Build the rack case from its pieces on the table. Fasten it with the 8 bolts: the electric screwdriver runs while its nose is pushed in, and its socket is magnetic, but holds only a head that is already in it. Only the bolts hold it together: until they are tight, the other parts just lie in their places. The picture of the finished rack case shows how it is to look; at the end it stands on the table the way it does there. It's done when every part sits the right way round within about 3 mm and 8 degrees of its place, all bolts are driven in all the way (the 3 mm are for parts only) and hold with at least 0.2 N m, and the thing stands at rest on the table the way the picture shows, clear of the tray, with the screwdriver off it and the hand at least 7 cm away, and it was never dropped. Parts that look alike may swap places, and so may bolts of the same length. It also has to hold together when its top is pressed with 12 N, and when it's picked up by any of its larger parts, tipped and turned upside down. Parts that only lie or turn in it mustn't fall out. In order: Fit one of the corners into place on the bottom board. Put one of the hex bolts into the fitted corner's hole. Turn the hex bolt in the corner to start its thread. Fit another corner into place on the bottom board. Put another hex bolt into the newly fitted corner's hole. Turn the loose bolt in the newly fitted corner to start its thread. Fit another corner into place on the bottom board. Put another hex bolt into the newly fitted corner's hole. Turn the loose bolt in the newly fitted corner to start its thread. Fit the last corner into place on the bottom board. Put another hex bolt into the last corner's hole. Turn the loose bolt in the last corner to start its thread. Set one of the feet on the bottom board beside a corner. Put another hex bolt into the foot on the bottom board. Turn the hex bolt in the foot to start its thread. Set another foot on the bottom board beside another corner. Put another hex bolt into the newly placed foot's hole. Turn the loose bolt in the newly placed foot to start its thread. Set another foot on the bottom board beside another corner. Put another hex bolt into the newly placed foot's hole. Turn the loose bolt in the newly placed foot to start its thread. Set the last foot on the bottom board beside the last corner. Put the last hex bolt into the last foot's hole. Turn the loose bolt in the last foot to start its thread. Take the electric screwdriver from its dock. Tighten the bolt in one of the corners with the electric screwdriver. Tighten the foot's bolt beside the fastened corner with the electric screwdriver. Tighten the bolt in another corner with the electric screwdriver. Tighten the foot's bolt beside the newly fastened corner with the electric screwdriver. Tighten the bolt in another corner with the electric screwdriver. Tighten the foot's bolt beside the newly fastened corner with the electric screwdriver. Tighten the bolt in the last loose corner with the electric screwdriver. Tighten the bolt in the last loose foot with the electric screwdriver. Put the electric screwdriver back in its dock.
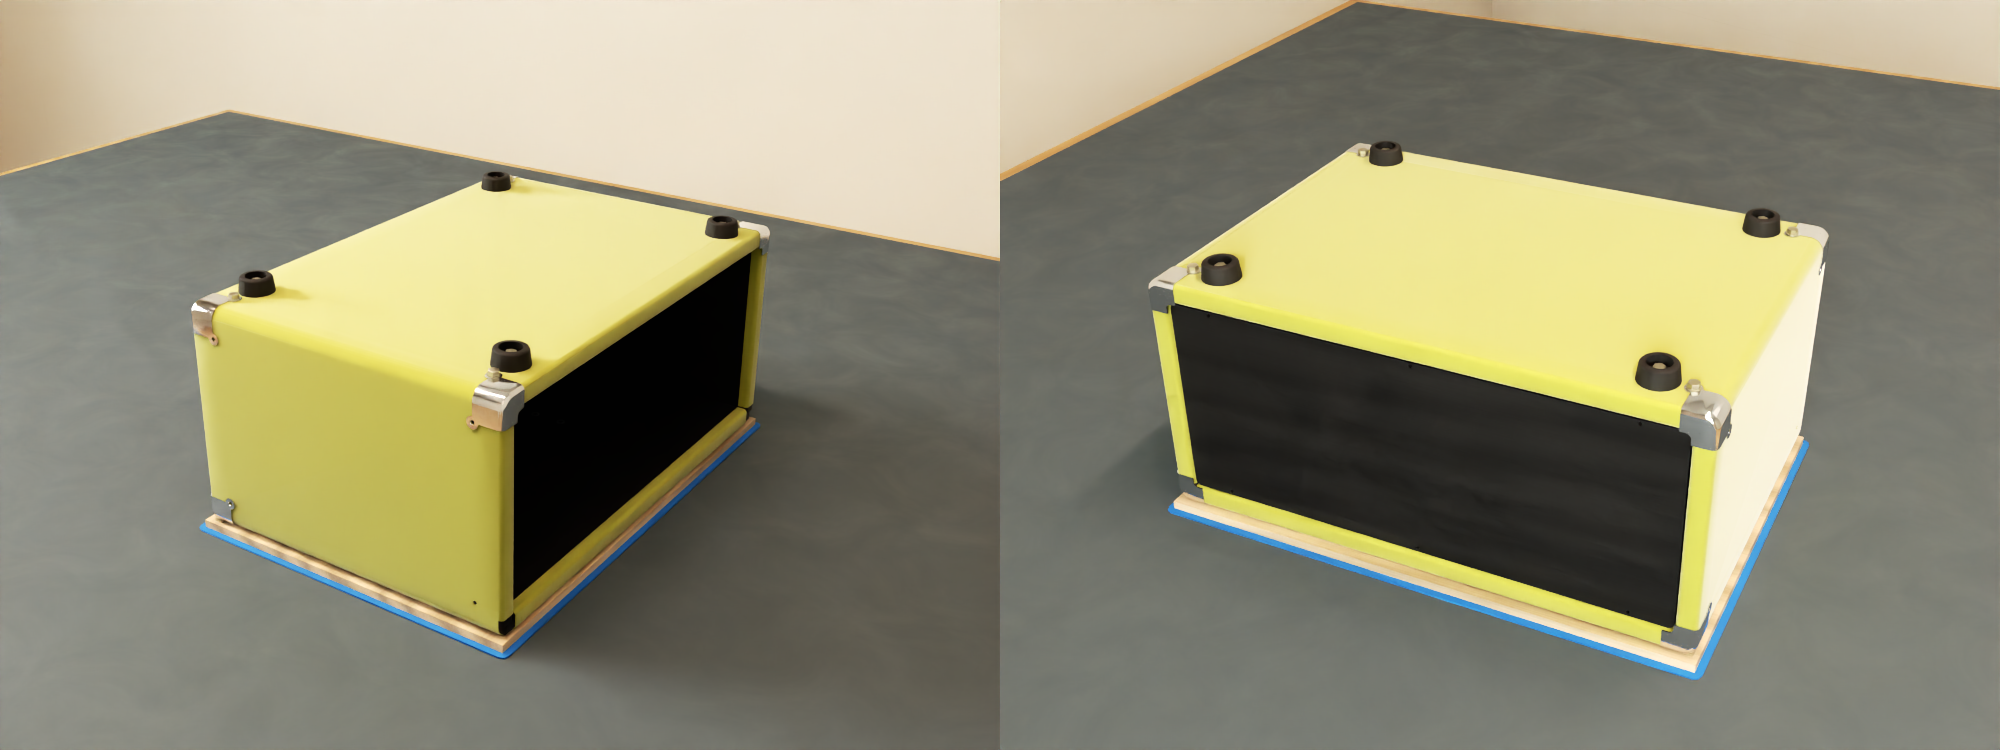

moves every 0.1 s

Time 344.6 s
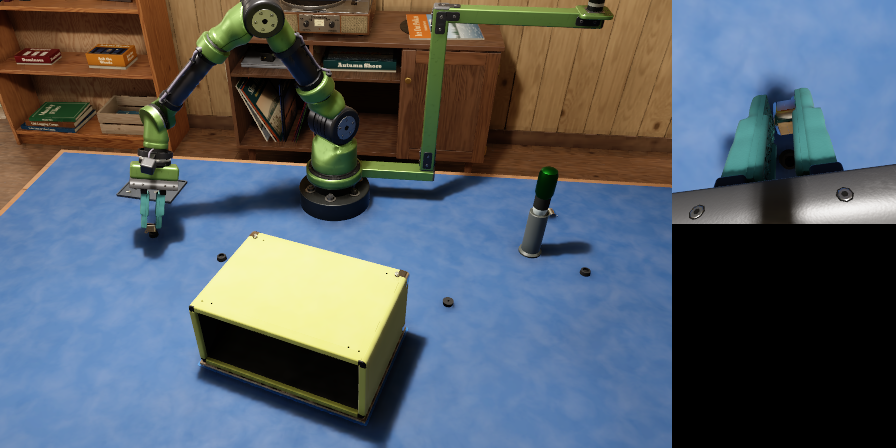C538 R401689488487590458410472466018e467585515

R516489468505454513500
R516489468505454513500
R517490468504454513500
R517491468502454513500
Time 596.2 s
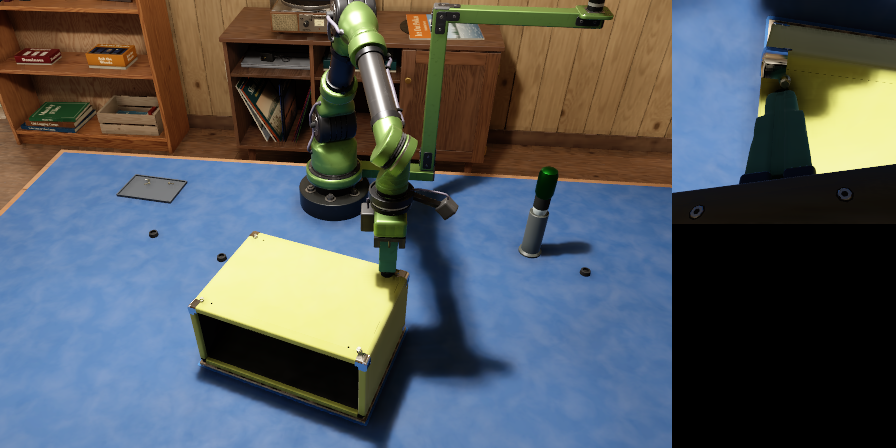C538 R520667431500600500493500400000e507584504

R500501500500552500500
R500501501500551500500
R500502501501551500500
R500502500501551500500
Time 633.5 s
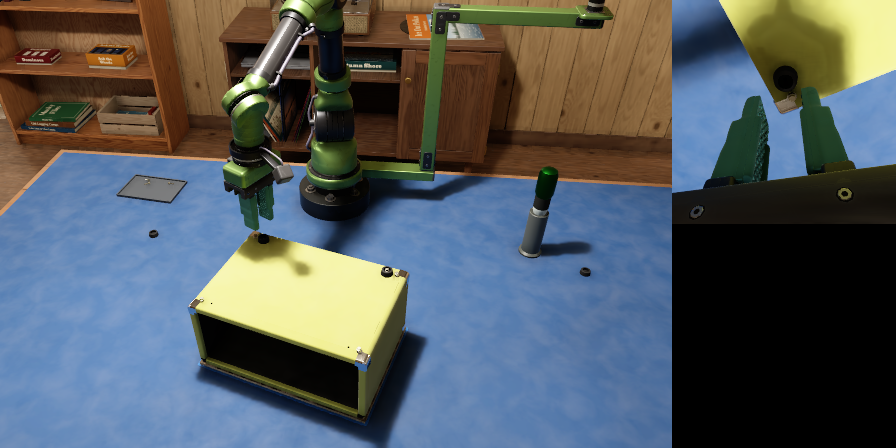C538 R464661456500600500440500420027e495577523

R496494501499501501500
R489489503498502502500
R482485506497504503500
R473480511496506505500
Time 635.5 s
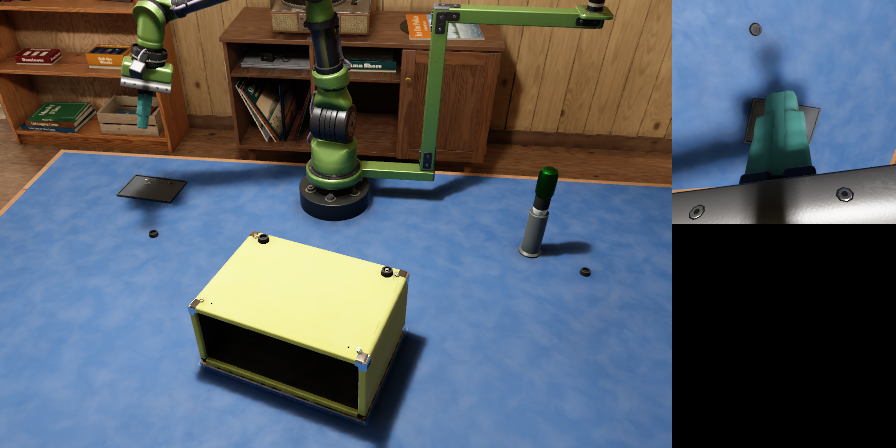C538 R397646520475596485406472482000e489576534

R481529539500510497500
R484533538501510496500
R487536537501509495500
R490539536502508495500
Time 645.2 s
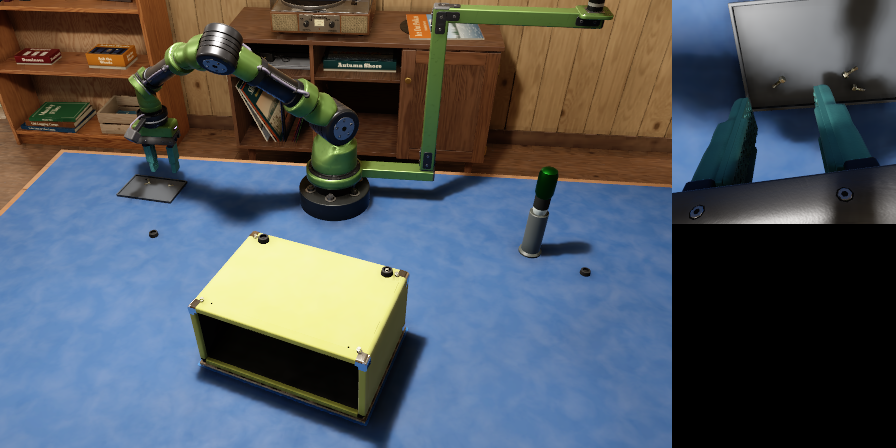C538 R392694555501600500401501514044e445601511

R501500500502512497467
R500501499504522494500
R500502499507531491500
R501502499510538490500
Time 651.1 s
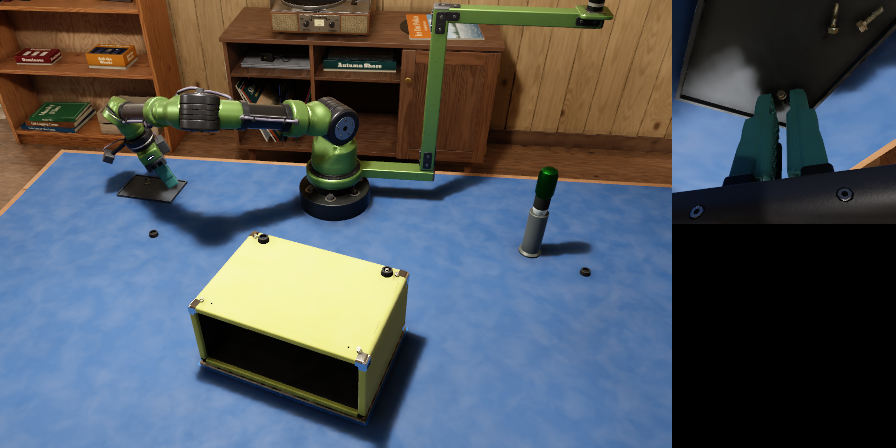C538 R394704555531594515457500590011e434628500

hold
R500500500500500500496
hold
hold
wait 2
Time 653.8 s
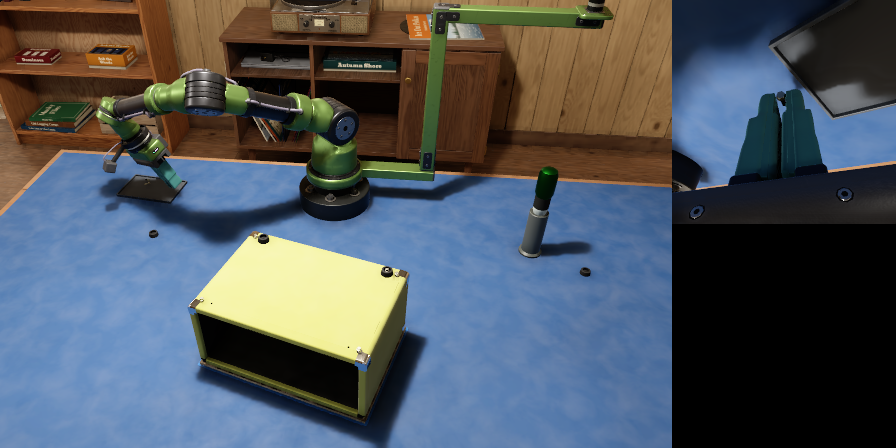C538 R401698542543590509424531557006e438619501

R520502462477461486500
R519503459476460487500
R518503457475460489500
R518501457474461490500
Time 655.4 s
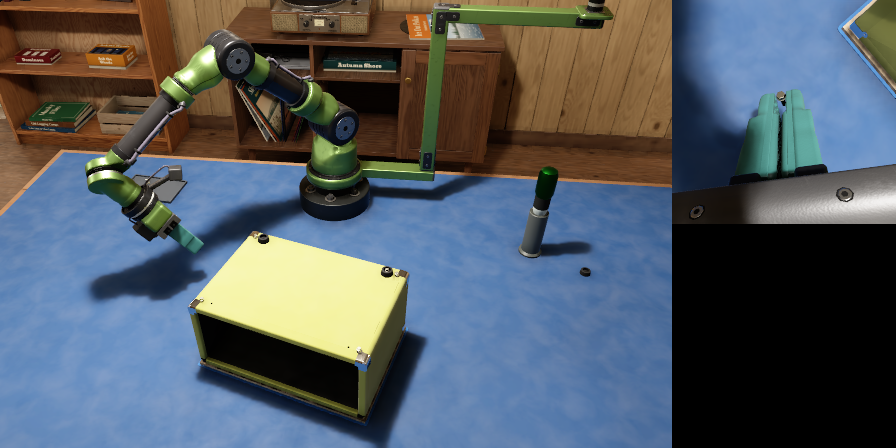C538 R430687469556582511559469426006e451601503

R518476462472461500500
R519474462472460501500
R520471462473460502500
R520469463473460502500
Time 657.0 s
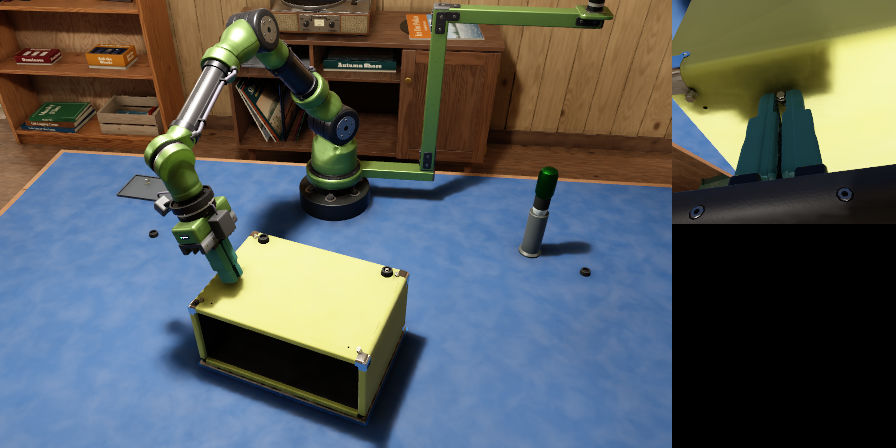C538 R456668427531594487539500592006e463592505

R500500500500500500506
R500500500
hold
hold
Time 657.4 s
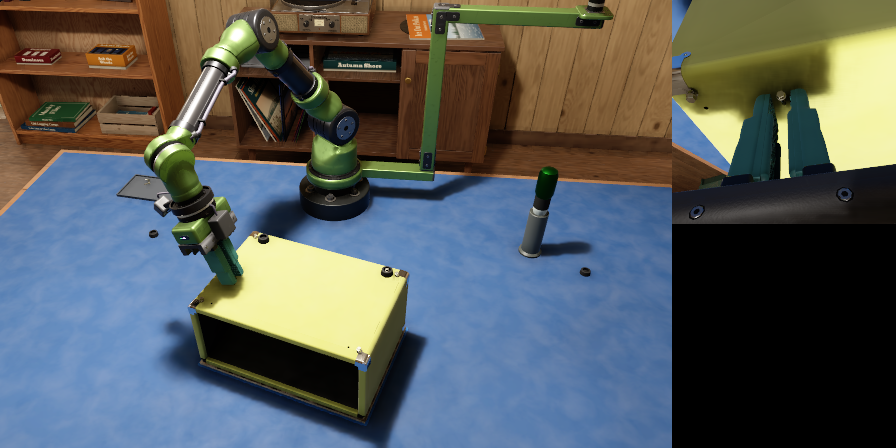C538 R456668427531594487539500592012e462592505

hold
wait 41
R500499500498500495500
R500497500496500489500
R499497500494500485500
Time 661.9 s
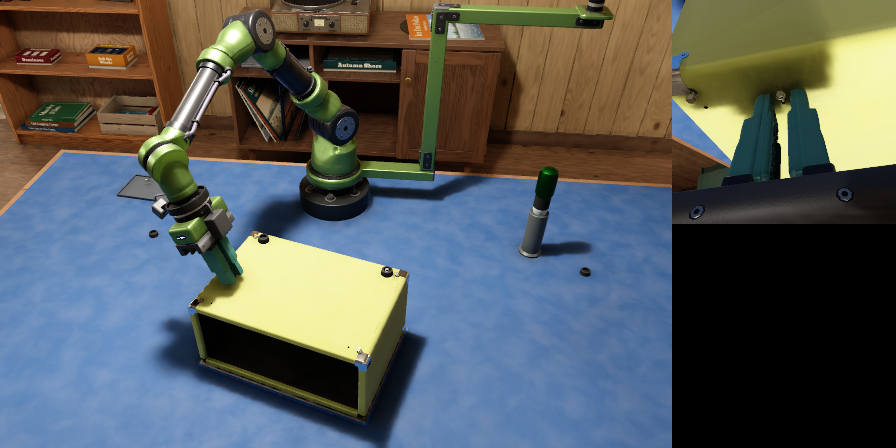C538 R456668427539591485539499592012e460593506

R500497500492500482500
R499498501492499480500
R499498501492499479500e478515502
R499498500491500478500e482516499
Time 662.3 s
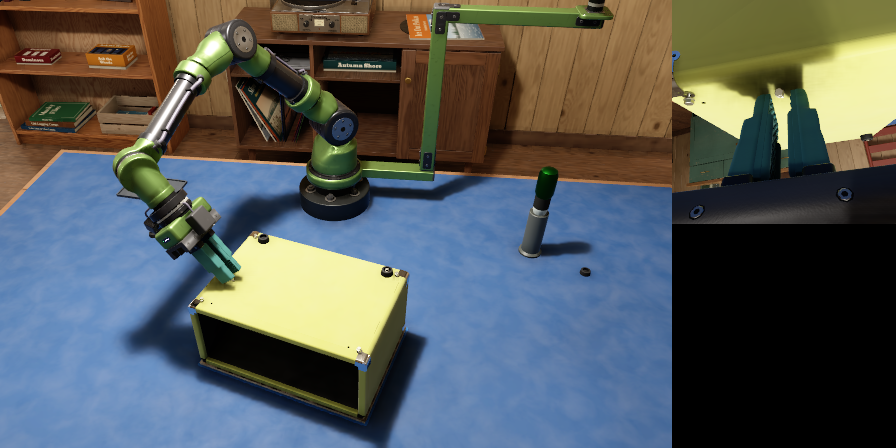C538 R456667427563574475538500593012e451598508

R498499500491500477500e483517496
R498499501491500477500e483520495
R498499501491499478500
R498500501492499479500e480525497
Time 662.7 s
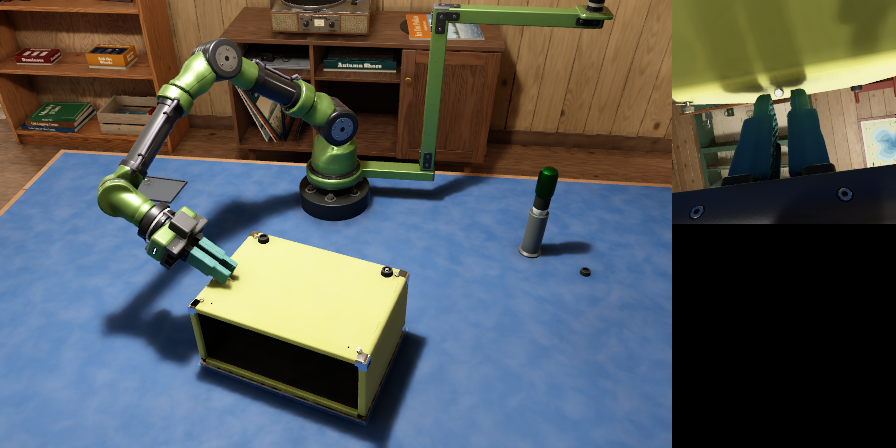C538 R455666428583545467537500593012e443607507

R498499500493500480500
R499500500493500482500e485524497
R499502500494500484500
R500503500496500489500
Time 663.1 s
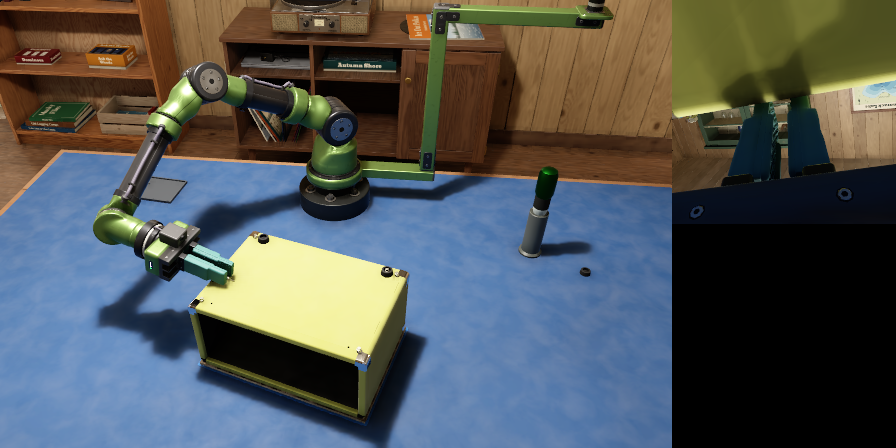C538 R454666428592516464537500593012e436617506

hold
hold
hold
hold
hold
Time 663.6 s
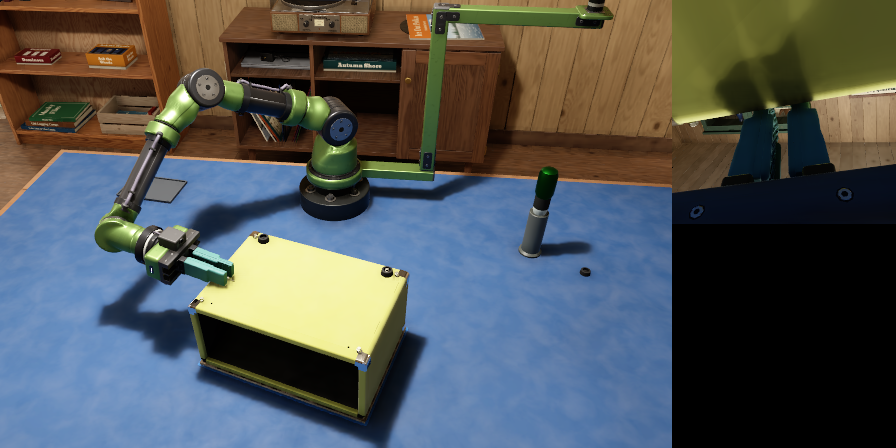C538 R454666428592512463537500593012e435619506

hold
hold
hold
hold
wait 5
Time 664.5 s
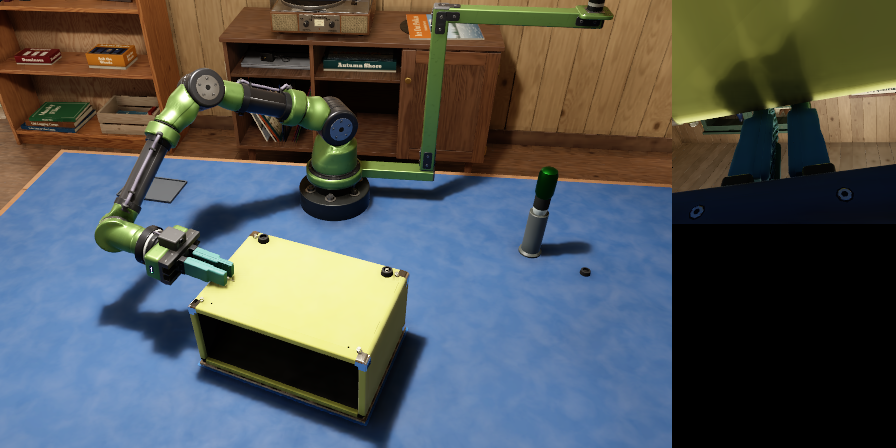C538 R454666428592512463537500593012e435619506

hold
R500501500500500501488
hold
hold
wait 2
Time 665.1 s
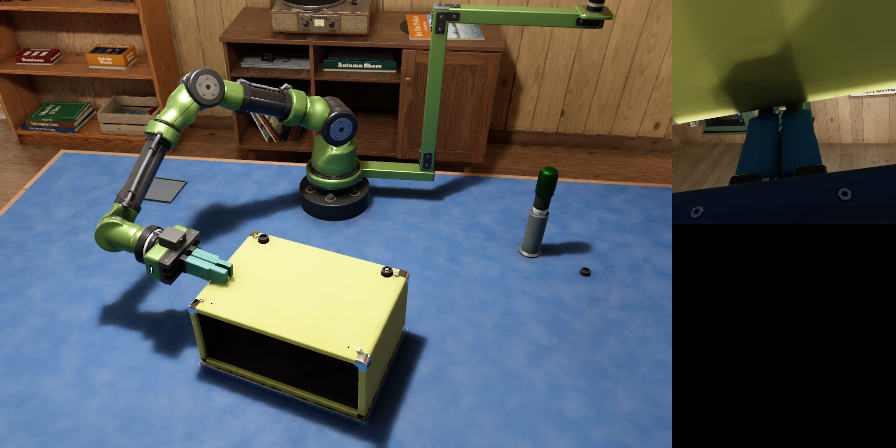C538 R454666428592512463537500593006e435619506

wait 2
R500498501
R501495502500499502500
R503490504500498507500
R506487507499497513500
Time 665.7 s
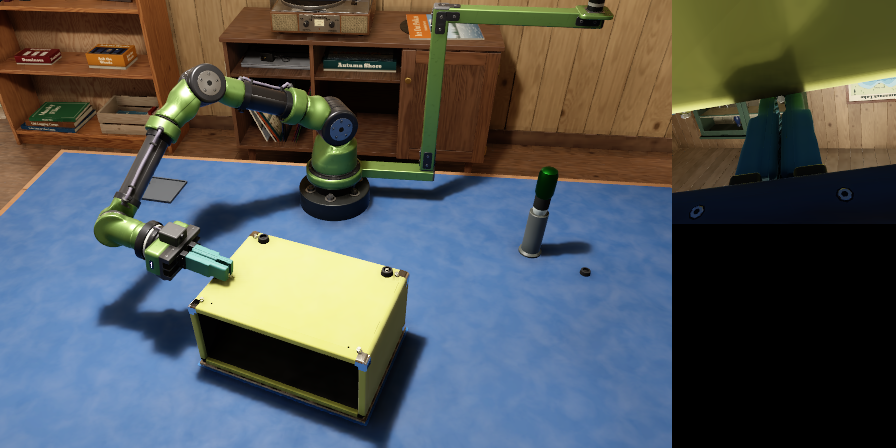C538 R455665428592515464536501593006e436616507

R509489512498495521500e526461505
R511492517497493528500
R512495520497490532500
R512499522498488534500e543459511
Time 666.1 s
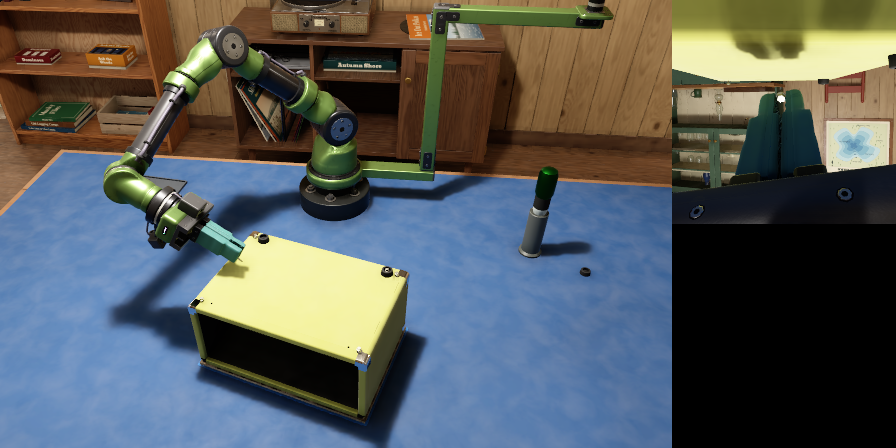C538 R459661435582550472522517596006e449598511

R511500523499486534500
R510499524499485533500
R510500523500484533500
R510501522502483532500
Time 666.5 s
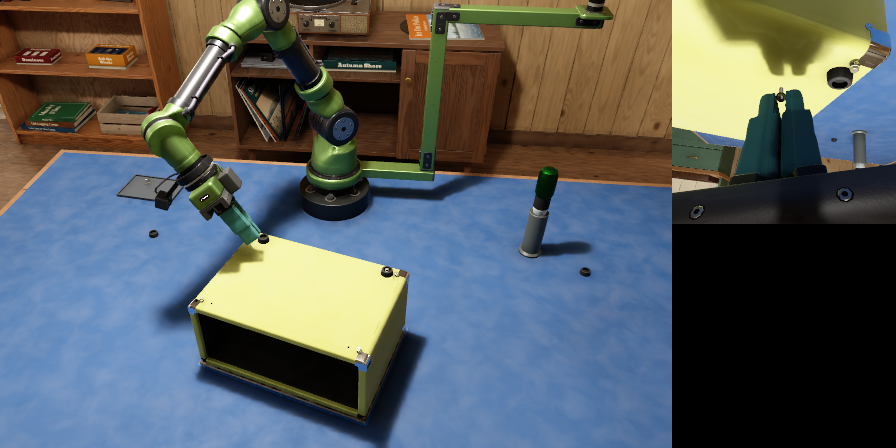C538 R464661446551585487490521597006e469584517

R509502522504482530500
R508503520504483528500
R506505516504487522500
R504507511503491515500
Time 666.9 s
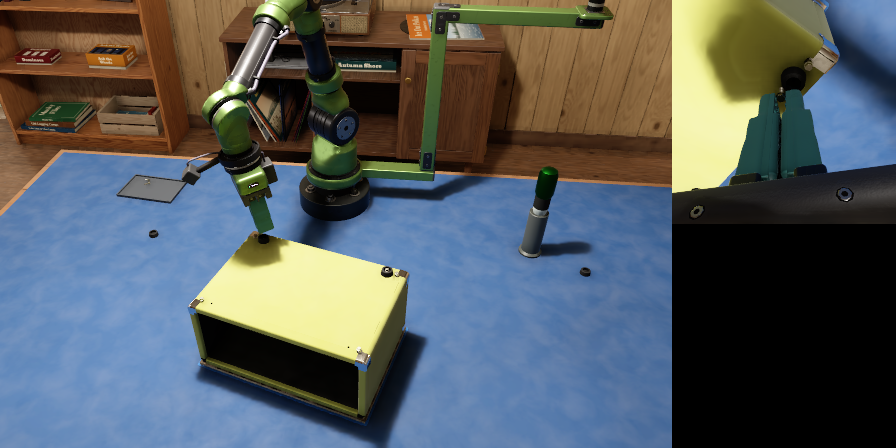C538 R468662454515599501461505592006e484578522

R502507506502495508500
R501505503501498503500
hold
hold
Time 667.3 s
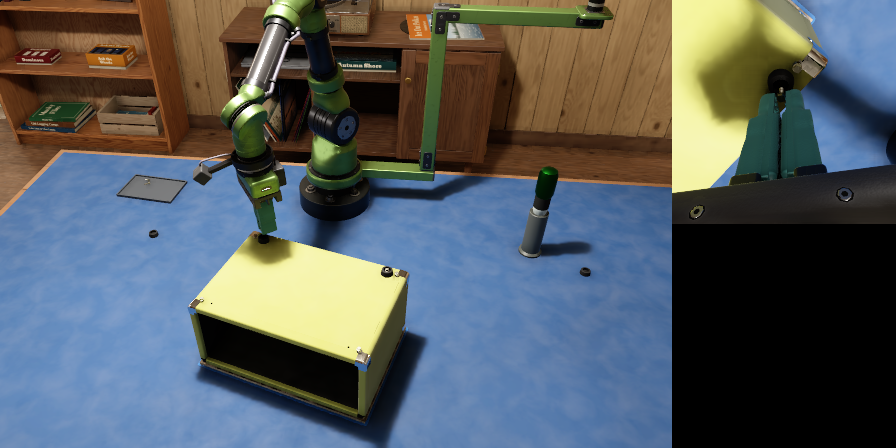C538 R468664456507600503457500590006e485578523

R501500500500500500500
hold
R500500500
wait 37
R500501500499500501500
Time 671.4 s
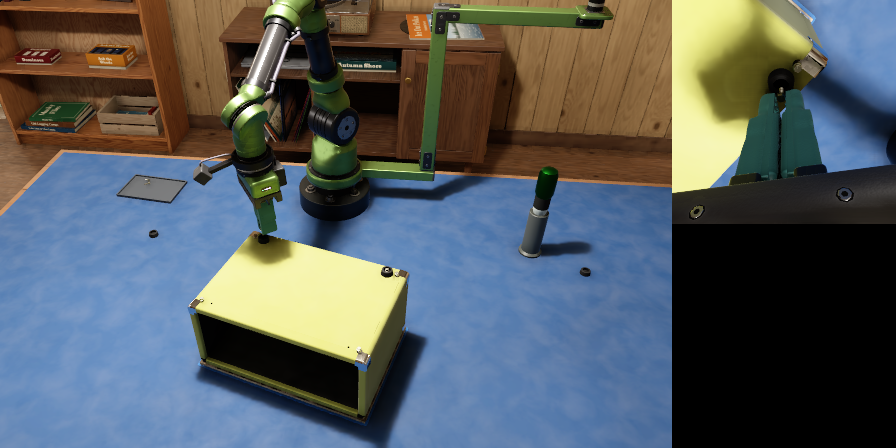C538 R468664456507600503457500590006e486578523

hold
R500501500
R500502500
R500503500
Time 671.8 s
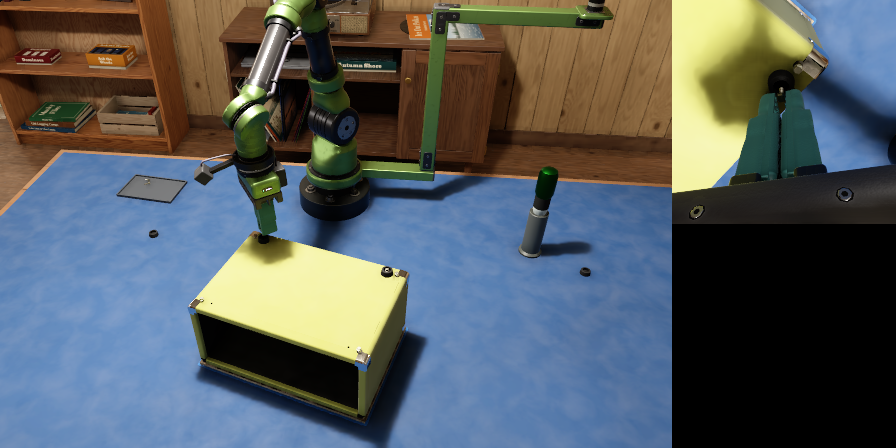C538 R468665456506600502457501590006e486577523

hold
R500502500
R500502500
R500502500
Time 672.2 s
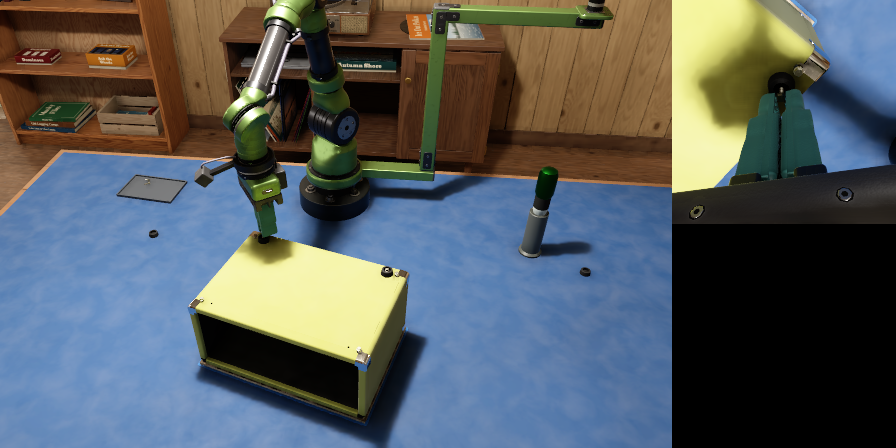C538 R468666456506600502457501590006e486578523

R500502500
R500503501
R500503501
R500502500
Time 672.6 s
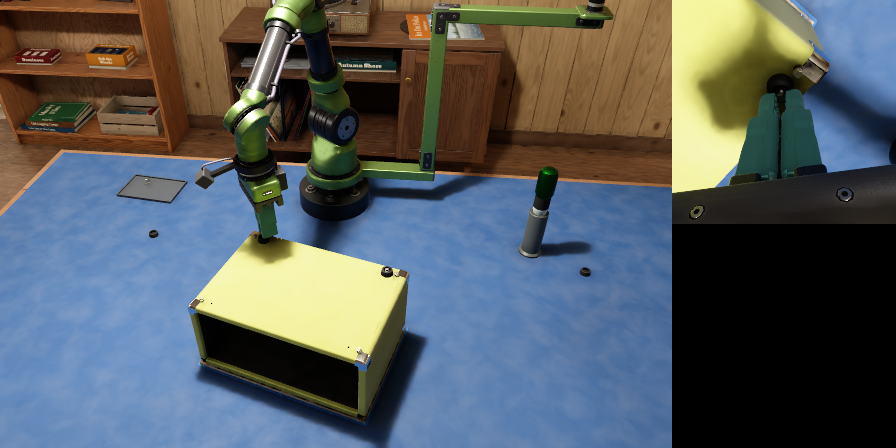C538 R468667456506600502457501590006e485578523

hold
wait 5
R500500500500500500514
R500500500500500500506
hold
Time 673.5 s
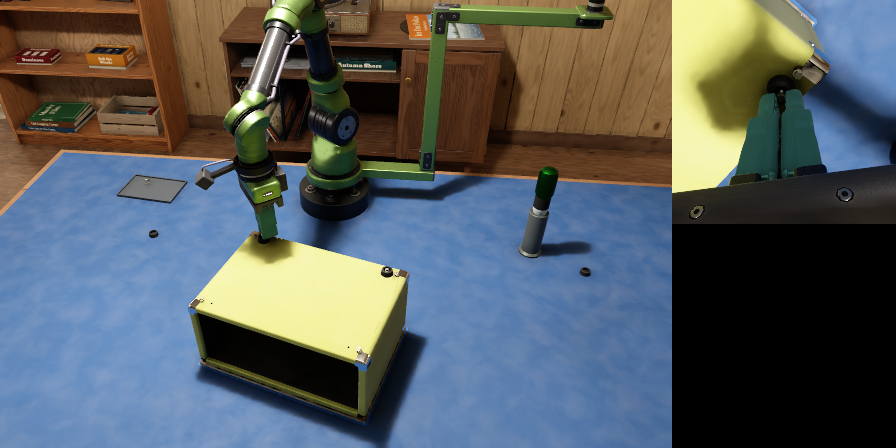C538 R468667456506600502457501590006e485578522

hold
hold
hold
hold
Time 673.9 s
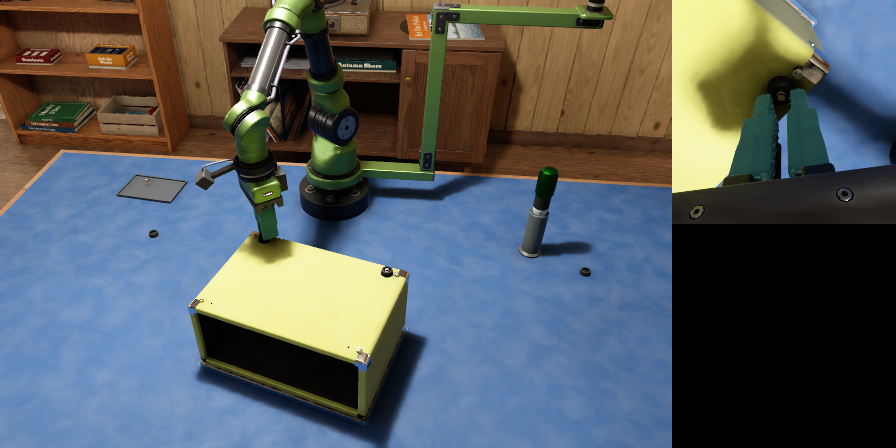C538 R468667456506600502457501590012e485578522

R500497500
R500495499
R499493499
R500491500500500500508
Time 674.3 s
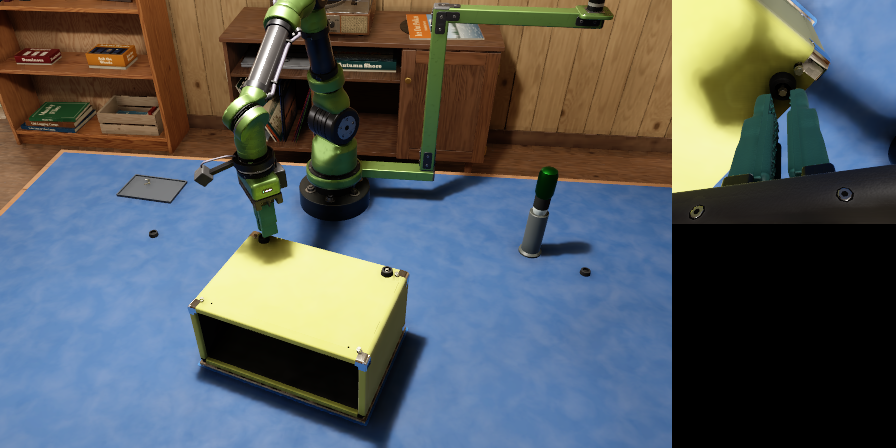C538 R468665456506600502457501590012e486578523

R501488500
R502486500
R502491500
hold
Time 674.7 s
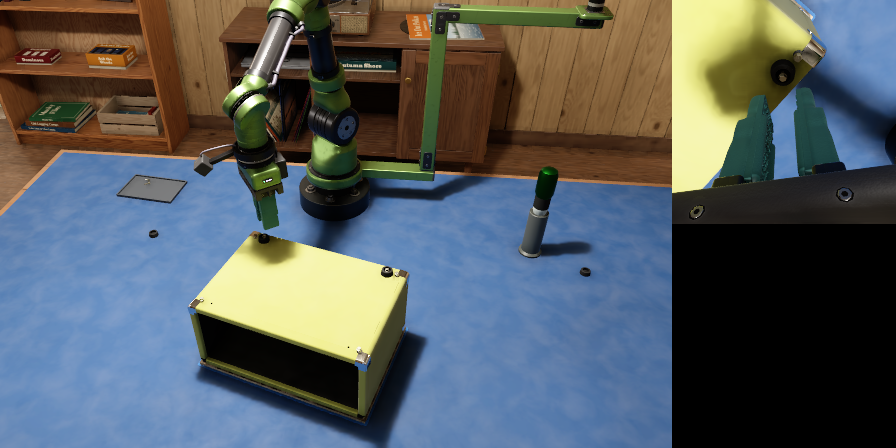C538 R469661456506600502457501590020e487577524

hold
R500500500
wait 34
R500500500500500500480
R498503499499498503500
R496506499498495506500
R496507499498494505500
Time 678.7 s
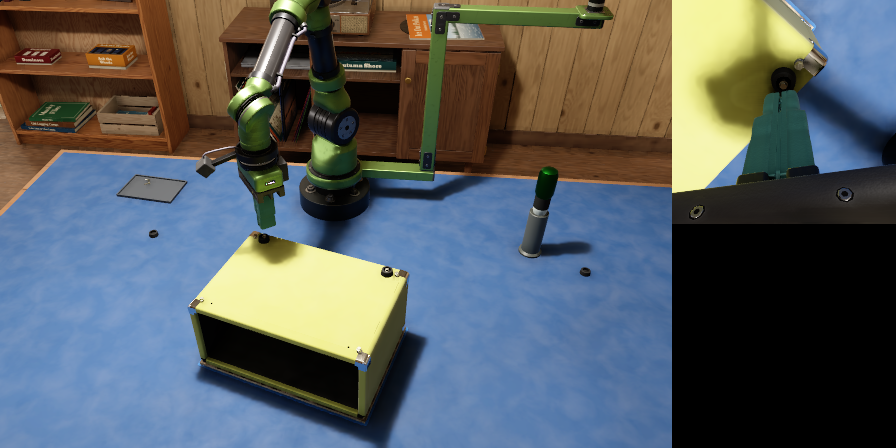C538 R468662455501600501453500588000e488577525

R496507499499494502500
R496508499500494500500
R496508500500495500500
R498507500500496500500
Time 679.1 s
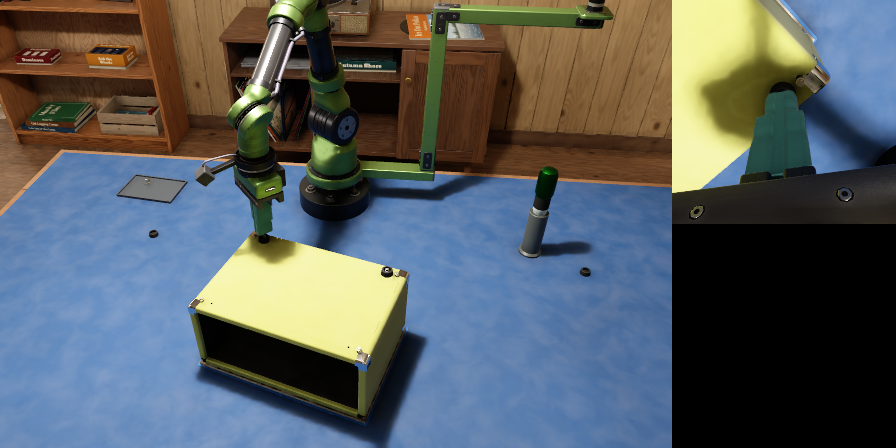C538 R466666455500600500446500584000e487577524

R500505500
R500503499
R500502499
R500502500
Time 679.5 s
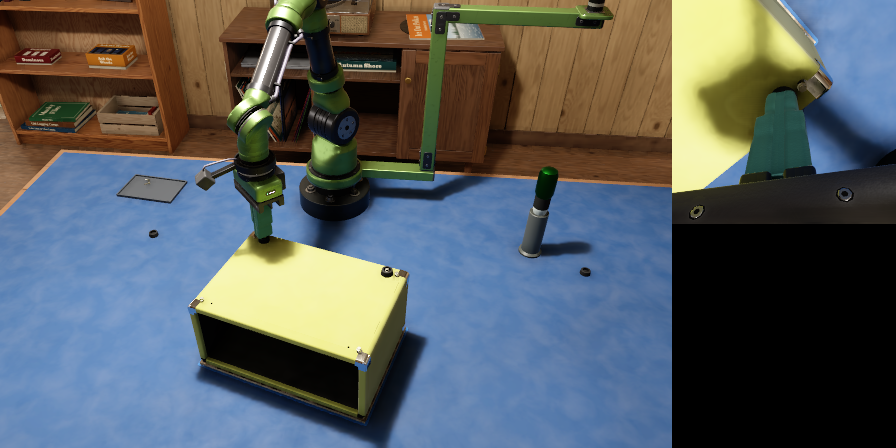C538 R466667455500600500445500583000e486578523

R500503500500502500500
R500502500500518500500
R499502500500537500500
R499502500500548500500
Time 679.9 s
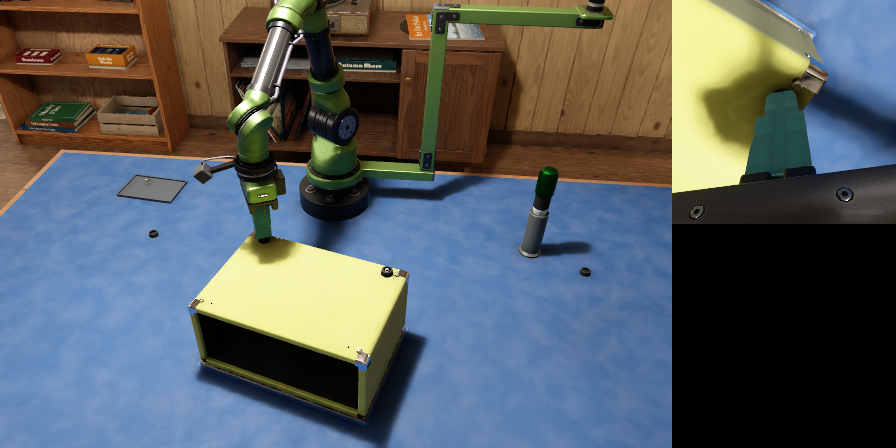C538 R466667455500600500478500598000e486578523

R499502500501551500500
R500502500501552500500
R500502500500552500500
R500502500500551500500
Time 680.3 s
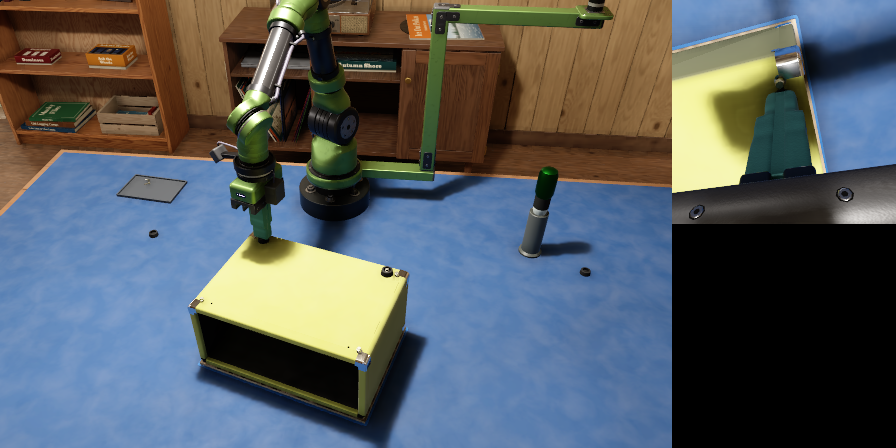C538 R466667455500600500552500585000e487577522

R500502500500551499500
R500502500500552499500
R500502500500552500500
R500502499500551500500
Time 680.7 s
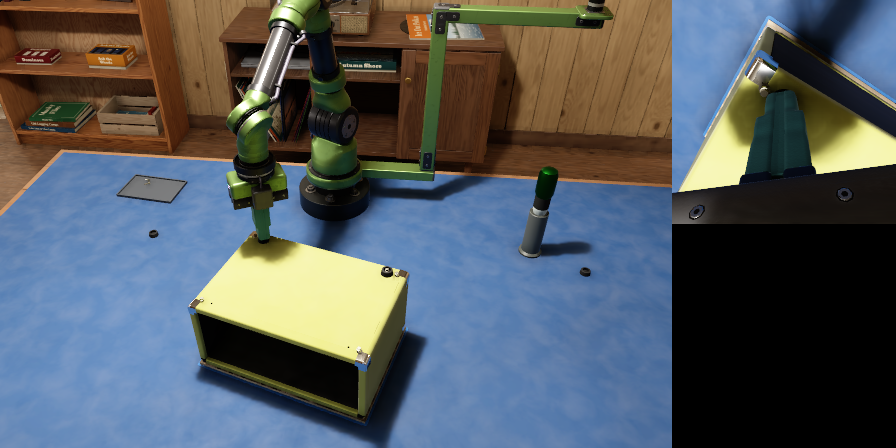C538 R466667455500600500597500525000e488577522

R500502500500551500500
R500502500501552500500
R500502500501552500500
R500502500500552500500
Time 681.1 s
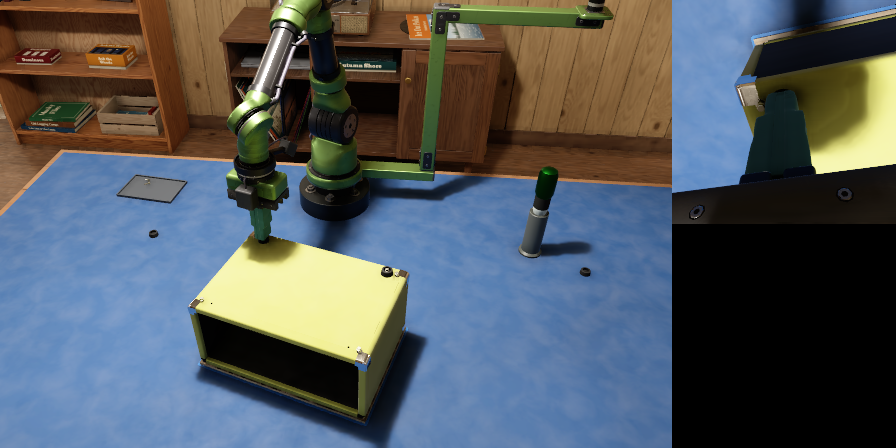C538 R466667454500600501587500451000e489577521

R500502500500551500500
R500502500500551499500
R500502500500552499500
R500502500500552500500
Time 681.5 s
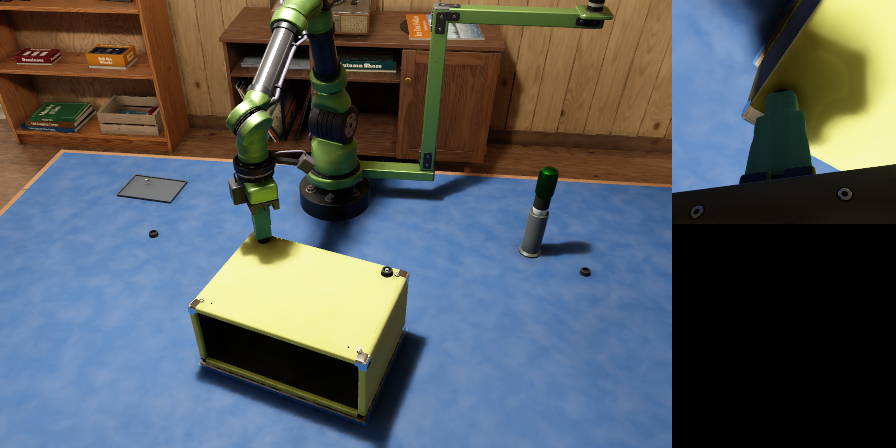C538 R465667454500600500528500404000e489577521

R500502500500551500500
R500502501500551500500
R500501501500552500500
R500501500500552500500
